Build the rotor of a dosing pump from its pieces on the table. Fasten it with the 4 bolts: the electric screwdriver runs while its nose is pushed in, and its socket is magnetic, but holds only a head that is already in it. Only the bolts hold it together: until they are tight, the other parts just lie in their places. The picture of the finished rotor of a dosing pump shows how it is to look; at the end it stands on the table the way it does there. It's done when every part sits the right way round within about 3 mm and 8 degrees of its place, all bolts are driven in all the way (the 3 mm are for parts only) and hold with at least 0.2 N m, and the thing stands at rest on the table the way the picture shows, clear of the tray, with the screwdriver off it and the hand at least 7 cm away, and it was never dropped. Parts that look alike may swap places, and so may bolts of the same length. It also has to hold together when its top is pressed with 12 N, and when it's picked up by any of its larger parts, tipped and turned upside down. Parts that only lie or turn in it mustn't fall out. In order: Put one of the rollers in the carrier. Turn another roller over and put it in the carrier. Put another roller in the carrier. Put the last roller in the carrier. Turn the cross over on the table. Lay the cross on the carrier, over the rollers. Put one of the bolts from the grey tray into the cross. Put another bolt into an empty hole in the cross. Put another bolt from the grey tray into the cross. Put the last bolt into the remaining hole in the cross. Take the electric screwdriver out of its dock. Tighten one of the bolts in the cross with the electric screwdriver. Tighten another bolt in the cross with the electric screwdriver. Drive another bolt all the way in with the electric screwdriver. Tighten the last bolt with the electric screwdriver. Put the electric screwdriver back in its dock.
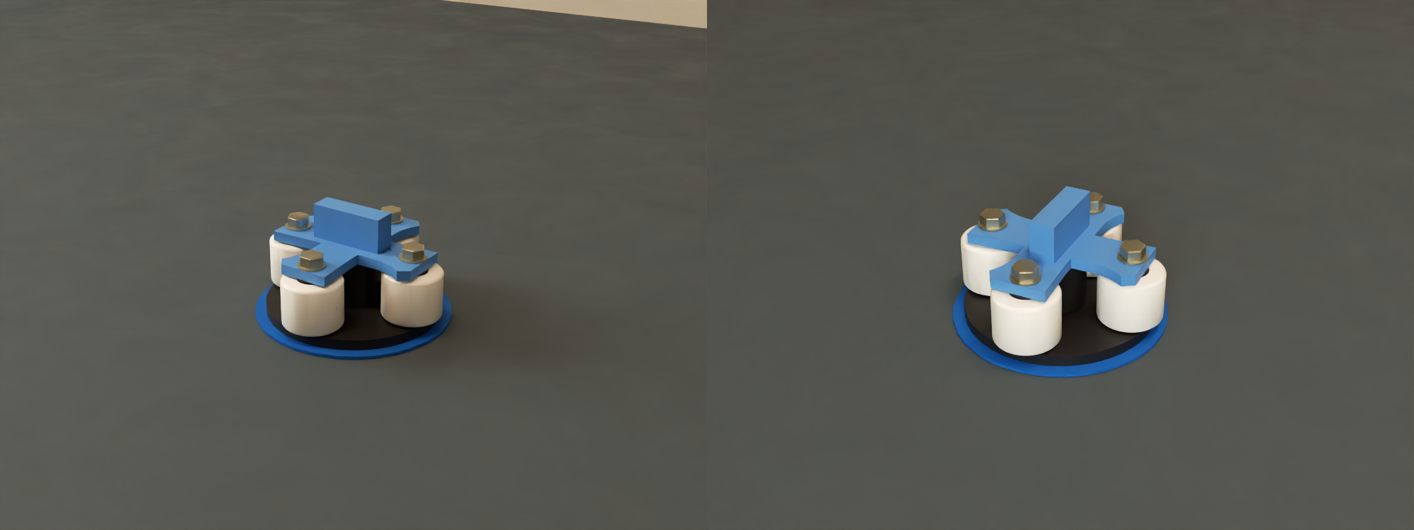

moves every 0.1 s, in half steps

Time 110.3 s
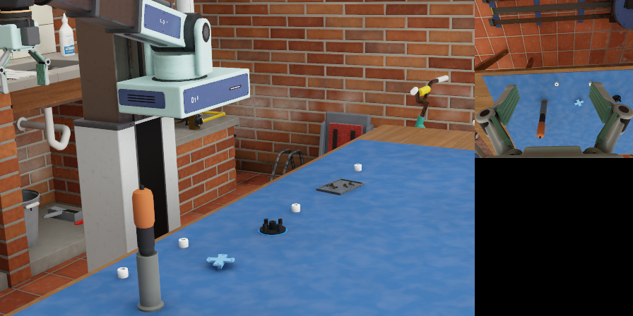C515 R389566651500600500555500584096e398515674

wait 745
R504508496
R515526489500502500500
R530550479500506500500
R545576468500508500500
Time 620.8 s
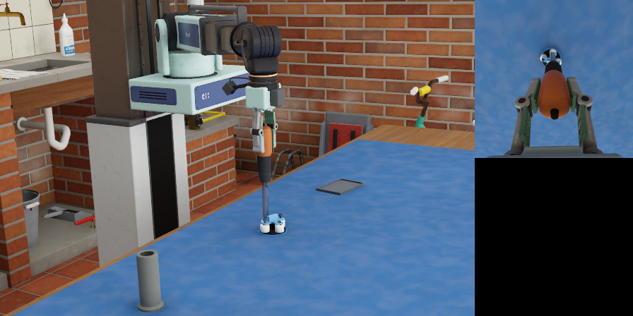C515 R511608685499600502555498584037e504552707

hold
hold
hold
hold
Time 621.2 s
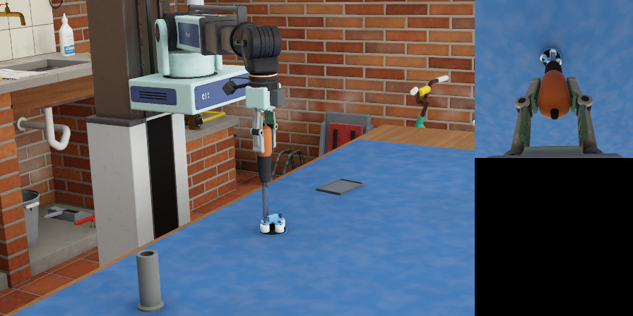C515 R511608685499600502555498584037e504552707

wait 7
R491502505499500494500
R481496510493500487500
R464496521488500477500
R449500528483500466500
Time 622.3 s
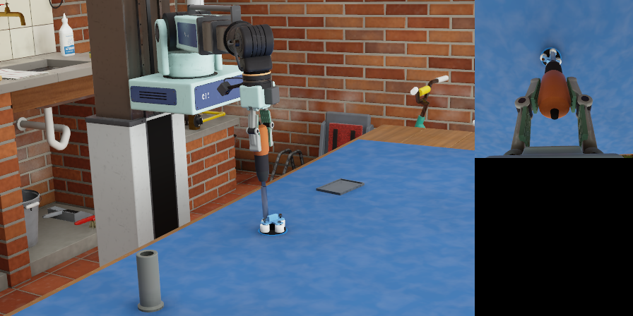C515 R509607686506600499554498584037e499551710

R441508533480500460500
R436514536478500458500
R436520536478500458500
R437524534479500462500
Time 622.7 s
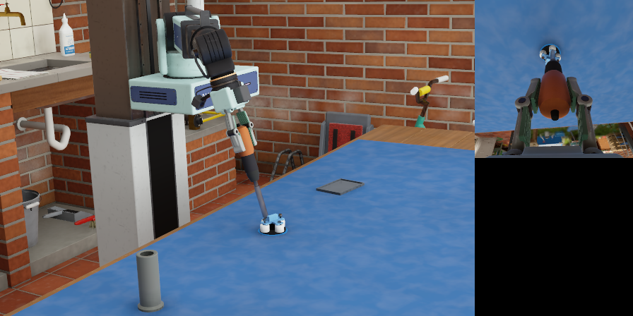C515 R499609691531594487553495584037e478555723

R449520528485500470500
R466512517492500481500
R483498507497500494500
R496484500502500502500
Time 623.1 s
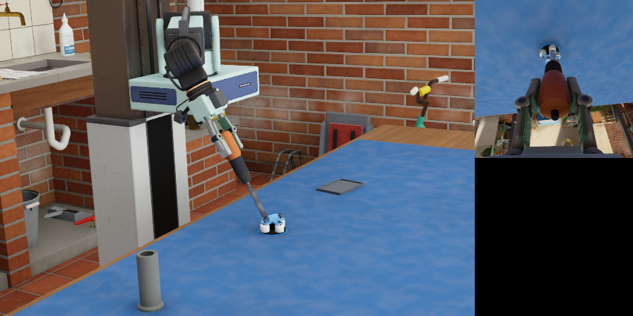C515 R492611695544588480552493585037e466560731

R505474494502500504500
R509470491503500506500
R520472480505500512500
R531478465508500519500
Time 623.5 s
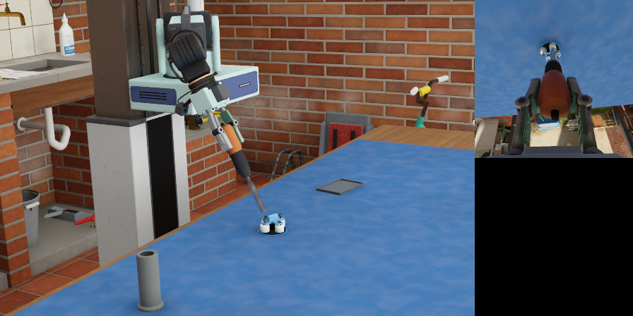C515 R493607693540590482553493585037e469556728

R549482448513502529500
R560482437517502536500
R560480437517502538500
R553480445513500531500
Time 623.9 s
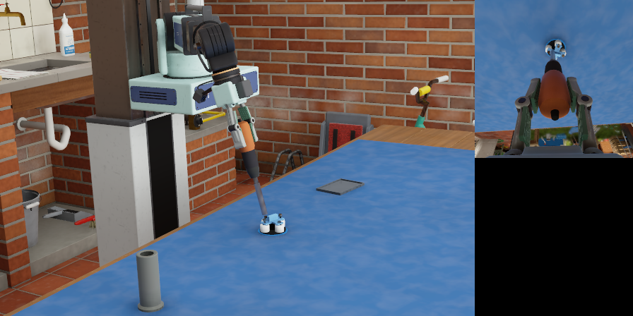C515 R502604684522597490554497584037e485550714

R538488461510500523500
R524500476507500513500
R511506489503500506500
hold
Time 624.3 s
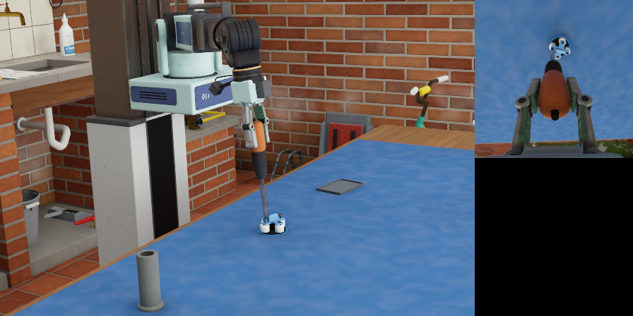C515 R507604679511599494555499584037e495549706

hold
hold
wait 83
R496496504
R487496509498500496500
